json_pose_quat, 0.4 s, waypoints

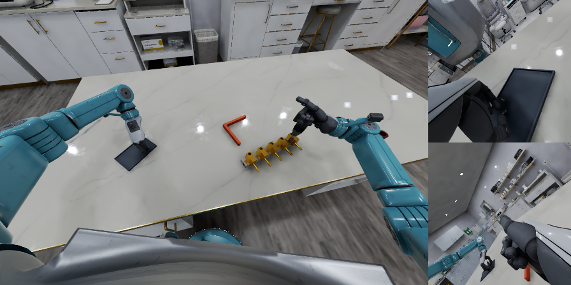R 496 -214 198, -50 87 4, 87 50 2, 0, tips 54 100 78, 22 32 64, 5 29 63. L 471 345 6, 0 1 -100, 82 58 1, 3, tips 17 -34 106, 18 -60 108, 6 -43 74. Base. Camera 163 7 533, 57 6 -82, 10 -100 0
{"right": {"position": [0.496, -0.214, 0.198], "rotation": [0.619, -0.340, -0.604, -0.369], "gripper": 0.000, "thumb": [0.054, 0.100, 0.078], "index": [0.022, 0.032, 0.064], "middle": [0.005, 0.029, 0.063]}, "left": {"position": [0.471, 0.345, 0.006], "rotation": [0.001, -0.460, -0.888, -0.005], "gripper": 0.003, "thumb": [0.017, -0.034, 0.106], "index": [0.018, -0.060, 0.108], "middle": [0.006, -0.043, 0.074]}, "base": [0.000, 0.000, 0.000]}

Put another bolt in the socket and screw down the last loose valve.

{"right": {"position": [0.495, -0.214, 0.191], "rotation": [0.619, -0.342, -0.604, -0.367], "thumb": [0.055, 0.100, 0.078], "index": [0.022, 0.036, 0.060], "middle": [0.005, 0.035, 0.057]}, "left": {"position": [0.471, 0.346, -0.003], "rotation": [0.001, -0.461, -0.887, -0.005], "thumb": [0.017, -0.033, 0.107]}}
